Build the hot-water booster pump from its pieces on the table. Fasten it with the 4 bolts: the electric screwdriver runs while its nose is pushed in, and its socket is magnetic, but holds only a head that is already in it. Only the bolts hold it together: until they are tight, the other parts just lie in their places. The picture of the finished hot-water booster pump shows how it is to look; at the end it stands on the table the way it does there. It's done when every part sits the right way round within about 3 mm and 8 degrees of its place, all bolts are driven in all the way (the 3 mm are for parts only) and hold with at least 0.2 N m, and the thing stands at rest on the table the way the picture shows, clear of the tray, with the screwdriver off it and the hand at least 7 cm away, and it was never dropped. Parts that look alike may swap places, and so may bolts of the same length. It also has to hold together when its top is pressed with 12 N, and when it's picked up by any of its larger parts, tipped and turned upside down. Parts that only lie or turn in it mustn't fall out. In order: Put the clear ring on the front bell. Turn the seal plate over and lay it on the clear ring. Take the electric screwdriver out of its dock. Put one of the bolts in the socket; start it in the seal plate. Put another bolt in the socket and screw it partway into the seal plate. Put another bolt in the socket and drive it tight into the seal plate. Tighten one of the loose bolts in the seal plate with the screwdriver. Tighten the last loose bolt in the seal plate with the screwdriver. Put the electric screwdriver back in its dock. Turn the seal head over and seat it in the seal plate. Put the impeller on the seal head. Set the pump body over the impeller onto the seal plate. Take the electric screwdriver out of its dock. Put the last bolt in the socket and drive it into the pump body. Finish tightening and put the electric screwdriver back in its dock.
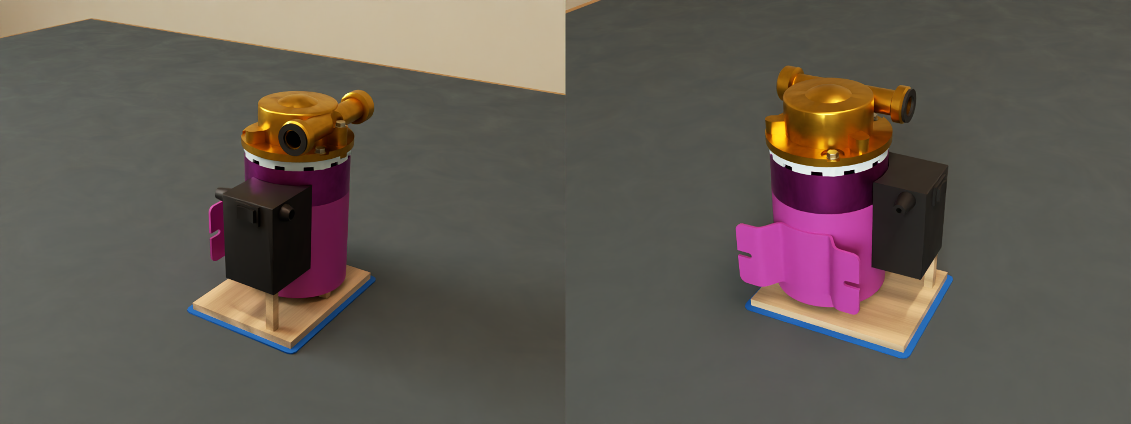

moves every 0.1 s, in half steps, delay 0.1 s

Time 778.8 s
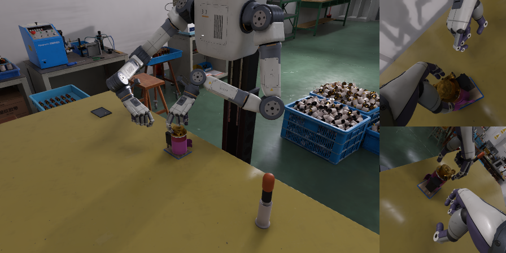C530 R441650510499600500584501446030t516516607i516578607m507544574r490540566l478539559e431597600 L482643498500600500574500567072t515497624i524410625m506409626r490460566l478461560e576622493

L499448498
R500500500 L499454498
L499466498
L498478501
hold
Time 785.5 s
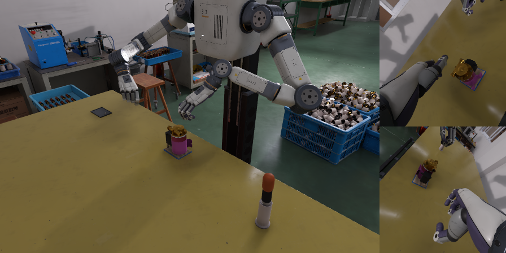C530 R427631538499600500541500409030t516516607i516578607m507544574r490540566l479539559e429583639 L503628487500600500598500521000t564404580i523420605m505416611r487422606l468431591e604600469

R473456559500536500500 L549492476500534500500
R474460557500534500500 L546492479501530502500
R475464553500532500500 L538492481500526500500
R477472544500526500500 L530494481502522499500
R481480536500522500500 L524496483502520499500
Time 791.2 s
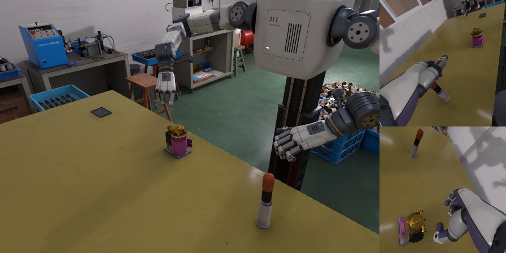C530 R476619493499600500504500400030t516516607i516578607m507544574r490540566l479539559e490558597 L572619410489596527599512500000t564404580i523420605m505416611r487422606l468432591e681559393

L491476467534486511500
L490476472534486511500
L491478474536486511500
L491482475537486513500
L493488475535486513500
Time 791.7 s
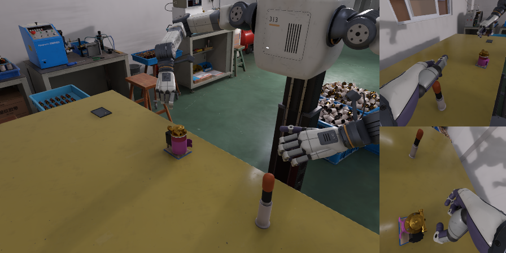C530 R476619493499600500504500400030t516516607i516578607m507544574r490540566l479539559e490558597 L569613403475581553597519517000t564404580i523420605m505416611r487422606l468432591e682557394

L494496472534486511500
L493506473534486511500
L491516474534486511500
L490526472534486511500
L491534469534486511500
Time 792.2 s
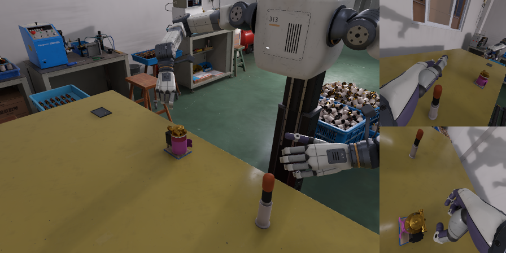C530 R476619493499600500504500400030t516516607i516578607m507544574r490540566l479539559e490558597 L566614396458556571591521537000t564404580i523420605m505416611r487422606l468432591e681574400

L492538471534486511500
L491542474534486511500
L489544476534486511500e469578540
L490544478534486511500e463582546
L489542476534486511500e459578547
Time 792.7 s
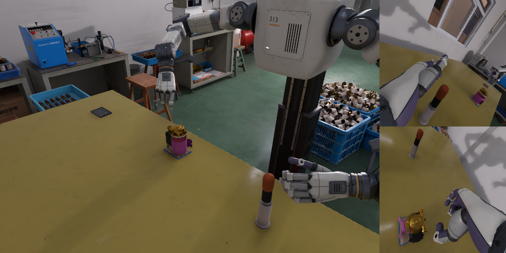C530 R476619493499600500504500400030t516516607i516578607m507544574r490540566l479539559e490558597 L563623390445528578583516553000t564404580i523420605m505416611r487422606l468432591e674594409

L489540474534486511500e454572544
L490538478532488510500e453562540
L493536481527490509500
L494532485522490506500e464536529
L496526487520492505500e466532528
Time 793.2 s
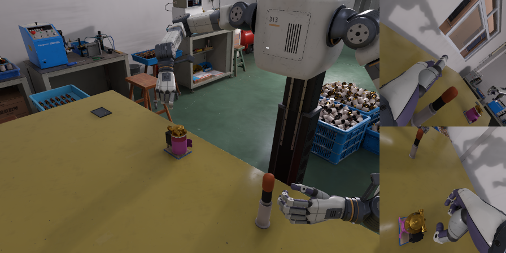C530 R476619493499600500504500400030t516516607i516578607m507544574r490540566l479539559e490558597 L561631384435502576576507564000t564404580i523420605m505416611r487422606l468432591e663608419

L495520491516494504500
L496516493511496503500
L496510495507496502500
hold
hold
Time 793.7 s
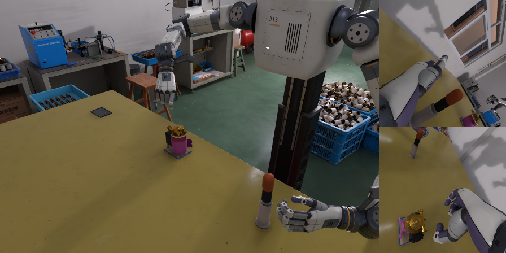C530 R476619493499600500504500400030t516516607i516578607m507544574r490540566l479539559e490558597 L560635383432493573573503568000t564404580i523420605m505416611r487422606l468432591e659612422

hold
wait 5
L489498511
L474498528
L459498547
L452498559499500498500
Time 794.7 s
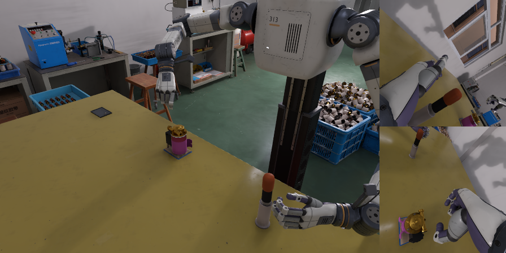C530 R476619493499600500504500400030t516516607i516578607m507544574r490540566l479539559e490558597 L555634387432494573573503568000t564404580i523420605m505416611r487422606l468432591e658613424

L445498565
L447496564
L463496562e502508522
L485498558
L501498548
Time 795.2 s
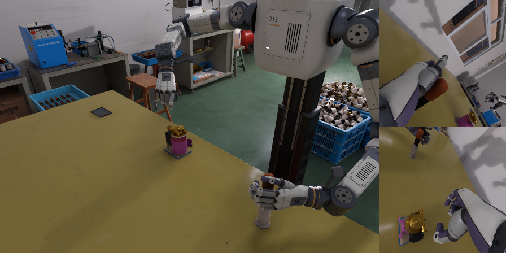C530 R476619493499600500504500400030t516516607i516578607m507544574r490540566l479539559e490558597 L545634402432494574574502568000t564404580i523420605m505416611r487422606l468432591e657616430

L504498536
L503498520
hold
hold
hold
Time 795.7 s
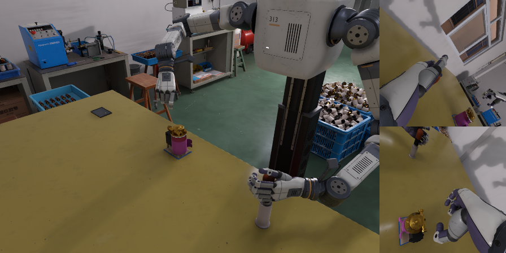C530 R476619493499600500504500400030t516516607i516578607m507544574r490540566l479539559e490558597 L546633409432494573573502568000t564404580i523420605m505416611r487422606l468431591e660616434

hold
L500498500i500513493m500514492r501514492l502510493
hold
Li500512492m500514492r500513492l500501500
Li499510491m500512490r500510490l499494504
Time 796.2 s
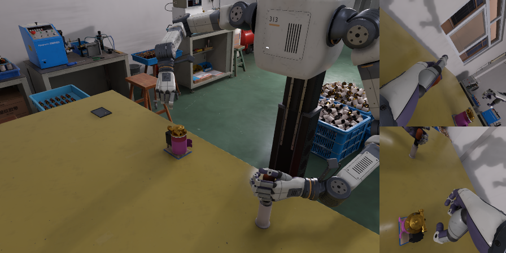C530 R476619493499600500504500400030t516516607i516578607m507544574r490540566l479539559e490558597 L546633408432494574574502568000t564404580i523432598m505430603r488435598l470440586e660616434

Li499509491m500510490r500509490
Li500508490m500509489r500508489
Li500507490m500507489r500507489
Li500500501m500507489r500506489
Lm500507488r500502497
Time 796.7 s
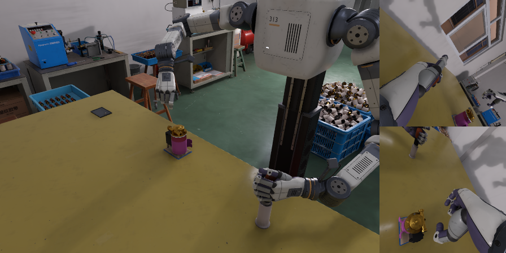C530 R476619493499600500504500400030t516516607i516578607m507544574r490540566l479539559e490558597 L546633408432494574574502568000t564404580i523443586m505443587r488447584l469433590e660616434

Li499500499m500500499l500504497
Li500501498m500500499r500500499
Lm500501498
Li500502498m500501498r500501498l501503498
Li500502497m500501497l501503498
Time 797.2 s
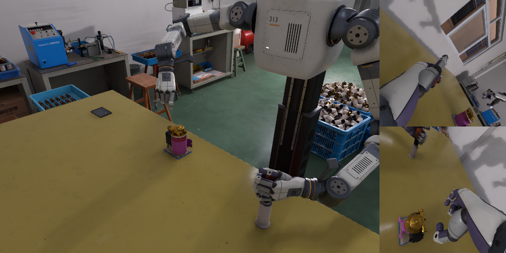C530 R476619493499600500504500400030t516516607i516578607m507544574r490540566l479539559e490558597 L546633409433494574574503568000t565405580i523443587m505446585r488448583l469437587e660616434

Lm500501497r500501497l501503498
L502498499i500502497l500503498
L500482500
L500464500m500501497r500501498
L498444499m500501497r500501498l500501499
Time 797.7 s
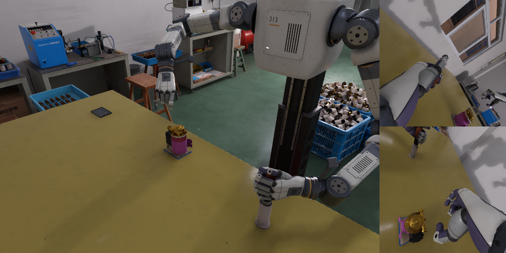C530 R476619493499600500504500400030t516516607i516578607m507544574r490540566l479539559e490558597 L545630408432494574574502568000t565405580i522445585m505447585r488449582l469441584e662616433

L498436499499500498500i500502497m500501497
L499430498m500501497r500501497l500501499
L502430499m500501497
L504430501m500501497e527472470
L504434501m500501497r500501497l500501499
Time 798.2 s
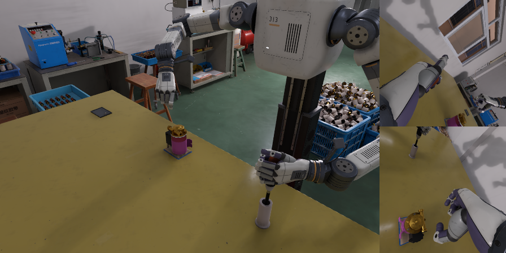C530 R476619493499600500504500400030t516516607i516578607m507544574r490540566l479539559e490558597 L545615408432495574574502568000t565405580i522446584m505448584r488451581l469442583e666611429

L502444499m500501497
L499456498i500502497
L498474499m500501497r500501497
Ll501501499
L500498500
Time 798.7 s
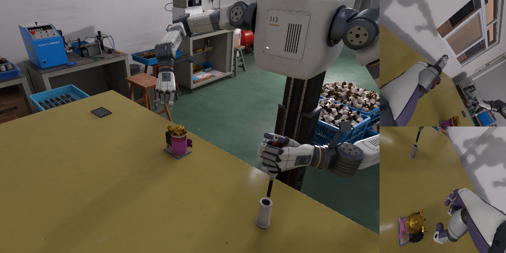C530 R476619493499600500504500400030t516516607i516578607m507544574r490540566l479539559e490558597 L546604408432494574574502568000t565405580i522447584m505449584r488452581l470443582e670606423

Lm500501497r500501497
Ll500501499
L500500500i500501497
Lm500501496r500501497
Ll500501499
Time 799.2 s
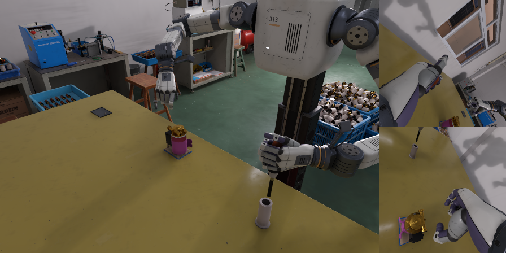C530 R476619493499600500504500400030t516516607i516578607m507544574r490540566l479539559e490558597 L546604408432494574574502568000t565405580i522448584m505450583r488453580l470445580e670606423

Li500501497
hold
Li500501497r500501497l500501499
Lm500501496
Li500501497
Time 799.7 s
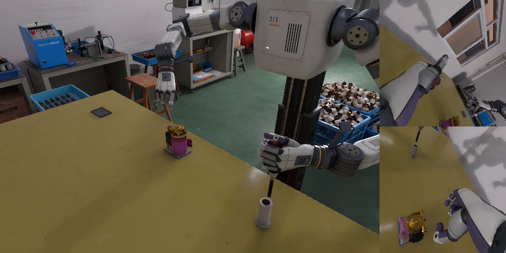C530 R476619493499600500504500400030t516516607i516578607m507544574r490540566l479539559e490558597 L546604408432494574574502568000t565405580i522448584m505451583r488454580l470446579e670606423

Lr500501497l500501499
Li500501497
hold
Lm500501496r500501496l500501499
hold
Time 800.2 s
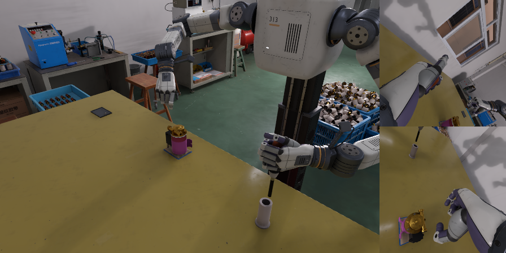C530 R476619493499600500504500400030t516516607i516578607m507544574r490540566l479539559e490558597 L546604408432494574574502568000t565405580i522449584m505451583r488455579l470447579e670606423

Li500501497
hold
Ll500501499
Li500501496
hold
hold
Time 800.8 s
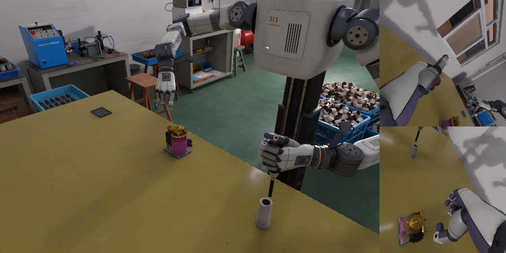C530 R476619493499600500504500400030t516516607i516578607m507544574r490540566l479539559e490558597 L546604408432494574574502568000t565405580i522449583m505452582r488455579l470448578e670606423

hold
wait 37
R497506503500492500500 L494498502502498499500
R491512507500484500500 L488496501508494498500
R488518508500474500500 L480496503512492497500
R486522508500468500500 L474496505513490496500
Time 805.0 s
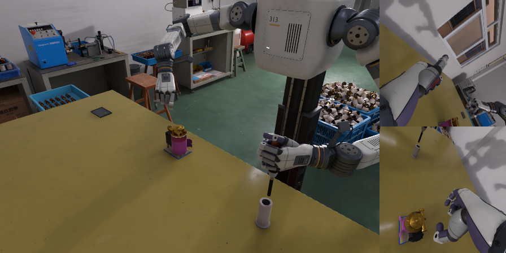C530 R475620494499600500511500401030t516516607i516578607m507544574r490540566l479539559e490560596 L544603408431492572572499569000t565405580i522450583m505452582r488455579l470448578e670607423

R484526509499462498500 L471492506517488495500
R484528509499460498500 L467488507522486496500
R484526509500460500500 L467488507524484496500
R481526507500460500500 L465490510524484496500
R481524507500460500500 L465490508524484496500
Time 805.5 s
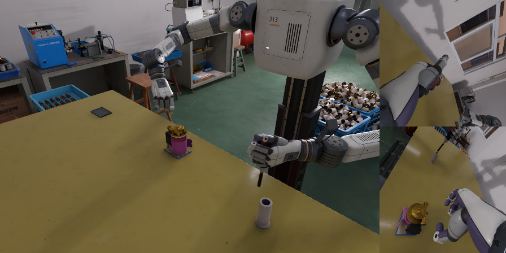C530 R471627496500600500544500410030t516516607i516578607m507544574r490540566l479539559e488569590 L536601409423482561563483576000t565405580i522450583m505452582r488455579l470448578e667606419

R481520507500460500500 L465492508524486496500
R482516509500460500500 L464492506523486494500
R484514509500460500500 L466494505521484494500
R484510509500460500500 L466494505522484496500
R484508511500460500500 L465498508524484496500e463502477
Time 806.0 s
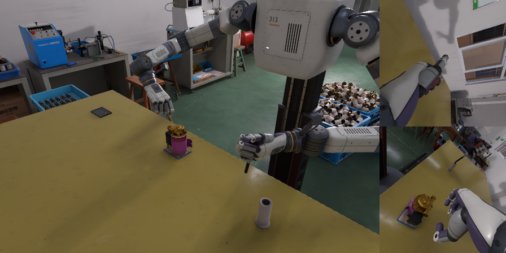C530 R467631498500600499570499428030t516516607i516578607m507544574r490540566l479539559e487575583 L527599410415474547553467578000t565405580i522450583m505452582r488455579l470448578e662603411

R482506511502460499500 L462500506523486494500
R482508511502460499500 L462506506523486494500
R484508509500460500500 L462506506524486496500
R483508507500460500500 L462510506524484496500
R481512507500462500500 L465510508523484494500
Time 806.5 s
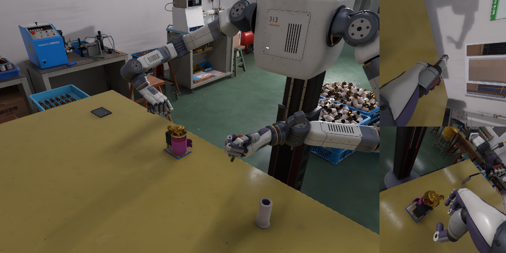C530 R462634501501600500592499461030t516516607i516578607m507544574r490540566l479539559e483580572 L516600411409469527541447575000t565405580i522450583m505452582r488456579l470448578e649607409

R481516507500460500500 L463512508523486494500
R484524509502460499500 L463514508524486496500
R484530509502460499500 L460518507524484496500
R484538509500460500500 L463520508524484496500
R483544507500460500500e489498461 L465520508524486496500
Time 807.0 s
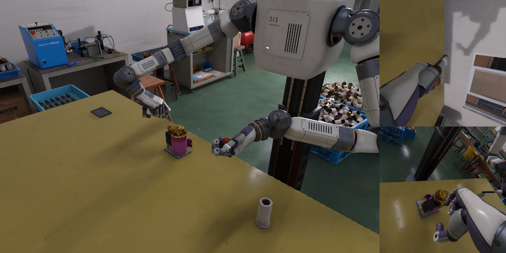C530 R458638503502600500600498492030t516516607i516578607m507544574r490540566l479539559e481581563 L508603412406469510530433568000t565405580i522450583m505452582r488456579l470448578e639613413

R481550507500460500500 L467518507521486494500
R481552507500462500500e490498457 L471514506519488495500
R486550508500464500500 L472510506517490495500
R486546510500466500500 L476508504516490498500
R490540509500472500500 L479506506514492498500
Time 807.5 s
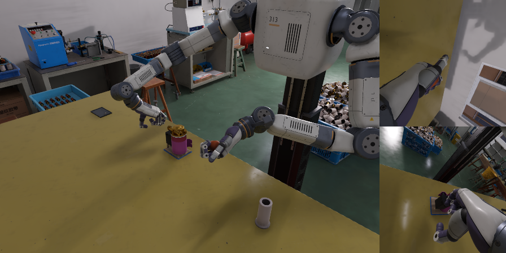C530 R453652505502600501596498529030t516516607i516578607m507544574r490540566l479539559e479583551 L498608413404472493519420557000t565405580i522450583m505452582r488456579l470448578e626618422

R491532507500478500500 L483506505512494497500
R493524506501484502500 L486506502509494495500
R494518502501488502500 L490506503508496498500
L496502501506498498500
R498502501500498500500
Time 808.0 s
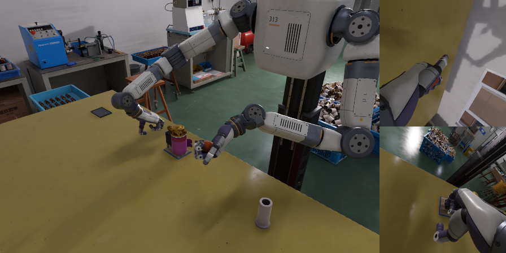C530 R451659506502600501590498544030t516516607i516578607m507544574r490540566l479539559e479584547 L495610413404474486516415551000t565405580i522450583m505452582r488456579l470448578e622619424

hold
hold
hold
B500499500
B500494500
B500486500
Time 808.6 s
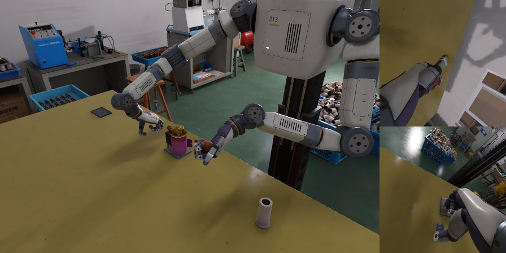C530 R451659507502600501590498544030t516516607i516578607m507544574r490540566l479539559e478584547 L495610414404474486515415550000t565405580i522450583m505452582r488456579l470448578e621619425

B500476500
B500467499
B500458499
B500451499
B501445500
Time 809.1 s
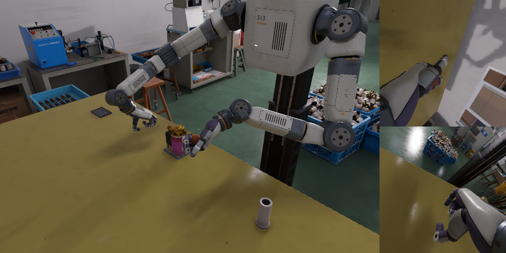C530 R440659518502600501590498544030t516516607i516578607m507544574r490540566l479539559e470584557 L484610425404474486516415550000t565405580i522450583m505452582r488456579l470448578e613619434

B501439499
B500434499
B500429499
B501428499
B501426499
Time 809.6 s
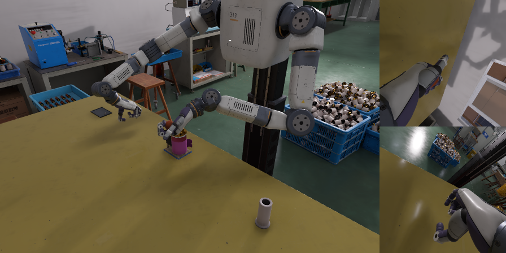C530 R418659543502600501590498544030t516516607i516578607m507544574r490540566l479539559e449584580 L462610450404474486516415550000t565405580i522450583m505452582r488456579l470448578e591619457

B500426499
L500500500 B500427499
B501428499
B501431499
B501436499
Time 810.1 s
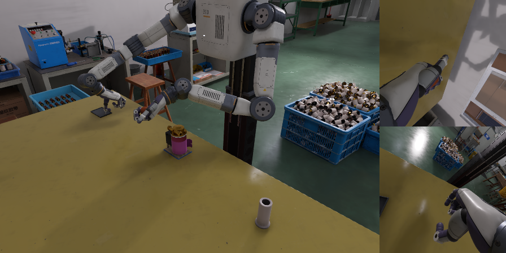C530 R393659571502600501590498544030t516516607i516578607m507544574r490540566l479539559e423584609 L436610478404474486516415550000t565405580i522450583m505452582r488456579l470448578e565619485

B501443500
B500449500
B500456500
B501464499
B501472499
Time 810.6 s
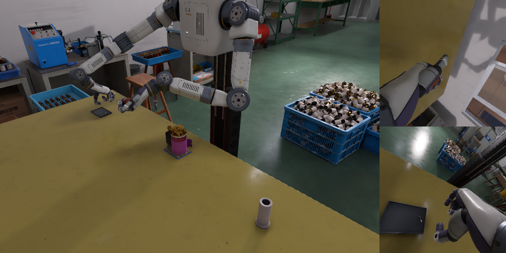C530 R373659593502600501590498543030t516516607i516578607m507544574r490540566l479539559e402584633 L416610500404474487516415550000t565405580i522450583m505452582r488456579l470448578e543619509

B500481499
B500491500
hold
hold
hold
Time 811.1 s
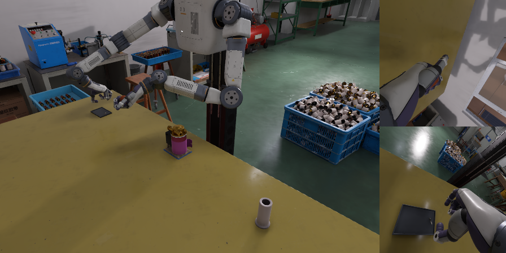C530 R370659596502600501590498543030t516516607i516578607m507544574r490540566l479539559e398584636 L413610503404474487516415550000t565405580i522450583m505452582r488456579l470448578e540619513

hold
hold
hold
hold
hold
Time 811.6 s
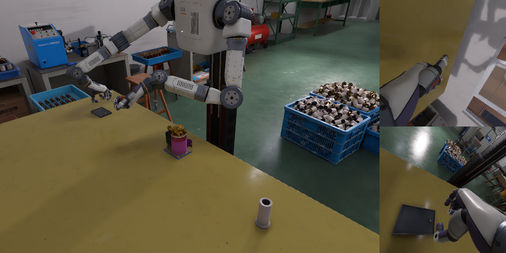C530 R370659597502600501590498543030t516516607i516578607m507544574r490540566l479539559e398584636 L413610503404474487516415550000t565405580i522450583m505452582r488456579l470448578e540619513

hold
hold
hold
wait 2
Rt501506499i501493500 L500502500
R499506498t502512499i502488500 L501518498
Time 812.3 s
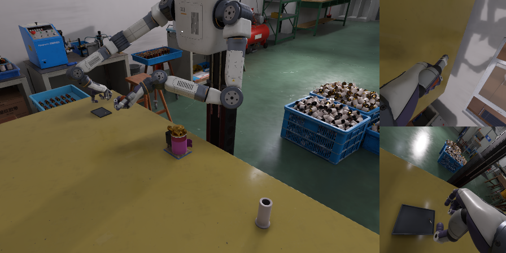C530 R370659596502600501590498543030t516516607i516577608m507544574r490540566l479539559e398584637 L413610503404474487516415550000t565405580i522450583m505452582r488456579l470448578e540619513

R499514498i501488500 L503538497
R501520496500498500500t501509500i501488500 L503558497
R503522495i500495500 L501572498502498499500
R500522494i501495500 L499582498
R501522496t500505500 L500582500
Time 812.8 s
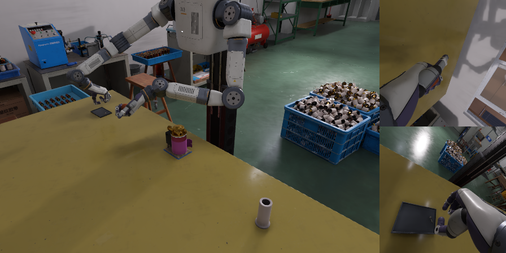C530 R370663595502600501590497544008t518530606i518562608m507544574r490540566l479539559e399586633 L413623502404474486516415550000t565405580i522450583m505452582r488456579l470448578e542622518

R501518496t500498499i501495498 L502576499502498499500
R501516498501498502500t501507496i502489495m500500498r500500498l500500498 L503568497
R499514498t502514492i503483490m500500497r500500497l501500497 L504558499
R499514498t502518491i503484490m500500497r500500497 L504550501
R498510501t499497503i498509505m499500502r500500502l500500502 L502538501
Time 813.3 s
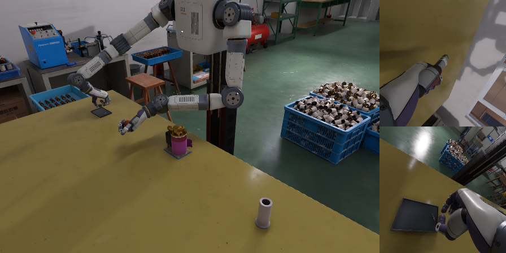C530 R370668595502600502589498545000t518538602i520550603m507544571r490540564l479539557e400587630 L414641502405474485516415550000t565405580i522450583m505452582r488456579l470448578e543624527

R498508501t499496504r500500502l500500502 L500526500
Ri498509504m500500502r500500502 L500514500
Rm500500501r500500501l500500501
hold
hold
